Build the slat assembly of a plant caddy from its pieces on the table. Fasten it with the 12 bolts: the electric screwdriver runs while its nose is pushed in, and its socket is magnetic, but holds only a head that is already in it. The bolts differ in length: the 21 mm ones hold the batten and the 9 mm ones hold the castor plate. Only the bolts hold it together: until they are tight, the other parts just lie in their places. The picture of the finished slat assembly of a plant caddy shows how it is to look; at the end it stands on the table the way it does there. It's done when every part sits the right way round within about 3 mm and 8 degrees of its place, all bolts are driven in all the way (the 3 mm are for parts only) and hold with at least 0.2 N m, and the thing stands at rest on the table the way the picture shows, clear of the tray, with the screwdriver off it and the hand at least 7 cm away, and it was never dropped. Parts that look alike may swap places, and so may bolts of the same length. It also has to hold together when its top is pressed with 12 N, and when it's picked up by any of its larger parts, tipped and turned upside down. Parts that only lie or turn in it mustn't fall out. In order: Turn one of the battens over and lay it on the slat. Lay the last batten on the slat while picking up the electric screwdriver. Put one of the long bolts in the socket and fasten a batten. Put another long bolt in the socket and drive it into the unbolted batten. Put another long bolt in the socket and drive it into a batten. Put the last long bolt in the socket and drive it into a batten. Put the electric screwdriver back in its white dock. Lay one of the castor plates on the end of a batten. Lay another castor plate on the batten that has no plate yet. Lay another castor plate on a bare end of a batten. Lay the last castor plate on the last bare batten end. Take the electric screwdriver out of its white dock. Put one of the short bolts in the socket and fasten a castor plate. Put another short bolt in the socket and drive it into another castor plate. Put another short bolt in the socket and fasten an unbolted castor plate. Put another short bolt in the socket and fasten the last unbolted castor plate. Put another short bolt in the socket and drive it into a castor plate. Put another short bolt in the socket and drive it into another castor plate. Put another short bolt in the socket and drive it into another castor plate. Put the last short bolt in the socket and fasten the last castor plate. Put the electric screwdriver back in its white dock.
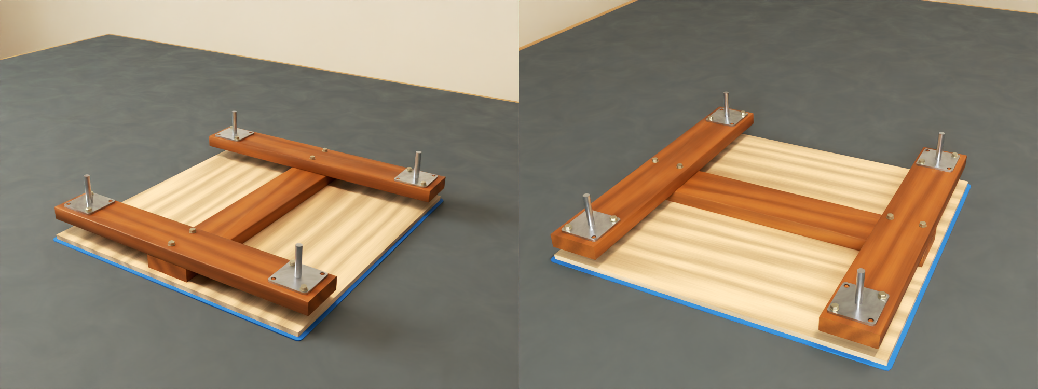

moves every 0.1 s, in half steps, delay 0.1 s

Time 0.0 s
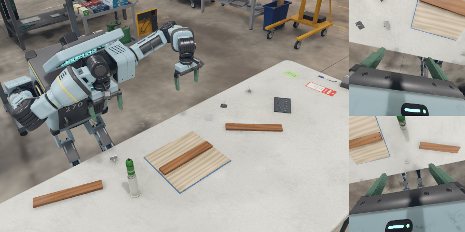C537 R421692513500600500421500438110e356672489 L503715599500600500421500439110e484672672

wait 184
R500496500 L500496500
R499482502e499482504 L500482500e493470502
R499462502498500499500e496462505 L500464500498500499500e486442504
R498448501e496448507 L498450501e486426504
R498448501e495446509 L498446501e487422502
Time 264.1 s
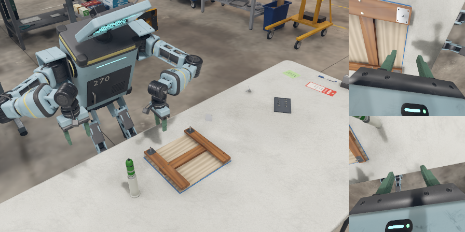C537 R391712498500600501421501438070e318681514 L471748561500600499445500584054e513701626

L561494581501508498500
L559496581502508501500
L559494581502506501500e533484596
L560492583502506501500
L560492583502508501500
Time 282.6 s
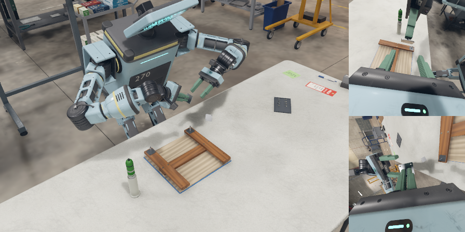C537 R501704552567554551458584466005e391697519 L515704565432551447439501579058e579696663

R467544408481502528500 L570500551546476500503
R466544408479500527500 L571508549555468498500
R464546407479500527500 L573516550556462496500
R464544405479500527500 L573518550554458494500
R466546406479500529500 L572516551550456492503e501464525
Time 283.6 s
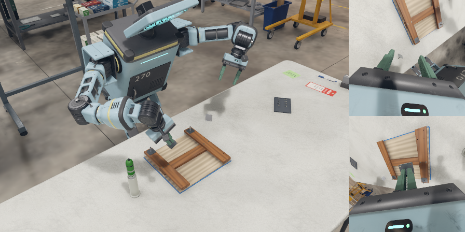C537 R482727501530593524427538444005e395689517 L554708593468591474406467503064e581679681

R466540408477500526500 L574512552534448479500
R465540410479500527500 L573514550530446478500
R466542419482500526500 L566516545527450479503
R475528432483500520500 L553508537520462481500
R483518453488500513500 L534506525513474485500
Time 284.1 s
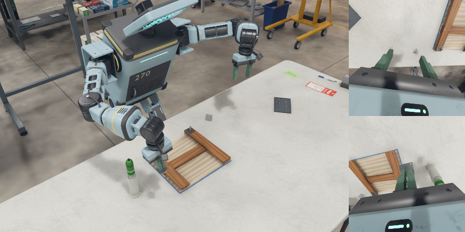C537 R473737476506600506421508439005e406686518 L574712608493600494414491449070e581675686

R492508479 L515502511
hold
L500500500500500500500
hold
hold
B501502500
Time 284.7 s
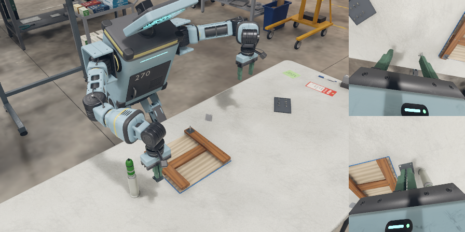C537 R470740470500600500421501439005e410686518 L578712611500600500421500439070e581675686

B502508500
B504515500
R506500502499500502500 B506522500
B508528500
R502500501 B509531500
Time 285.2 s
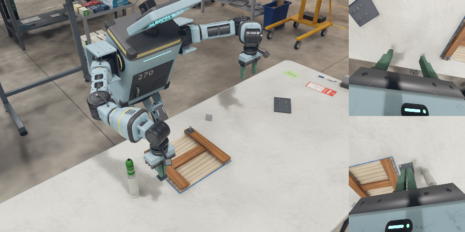C537 R476740473500600501421501439005e416686521 L584712613500600500421500439070e586675689

B509532500
B509532500
B508530500
B507527500
B506522500
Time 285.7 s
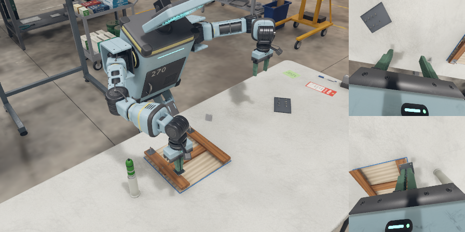C537 R493740480500600500421500439005e432686527 L601712620500600500421500439070e603675695

B505516500
B503509500
hold
hold
hold
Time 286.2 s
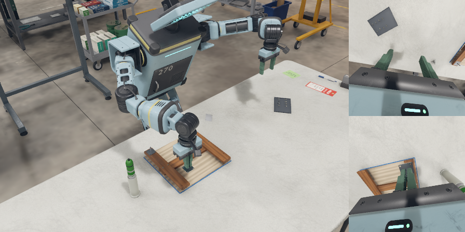C537 R501740483500600500421500439005e440686530 L608713623499600500421499439070e610675698

hold
hold
hold
hold
hold
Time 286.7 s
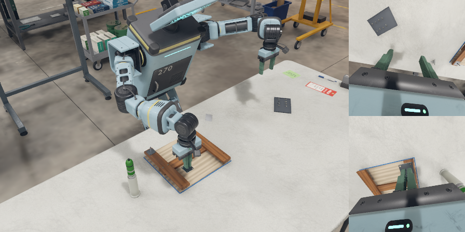C537 R500740482500600500421500439005e439686530 L608712623500600500421500439070e610675698

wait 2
R500506500
R500526500
R501550502
R501572502
R502582501
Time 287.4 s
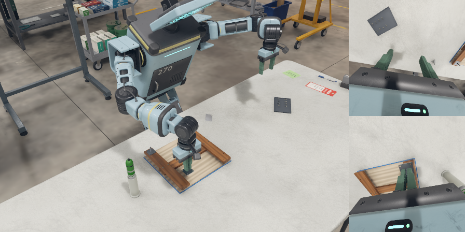C537 R500744482500600500421500439005e440688530 L608712623500600500421500439070e610675698

R502576501
R502556501498502499500
R500530500
hold
hold
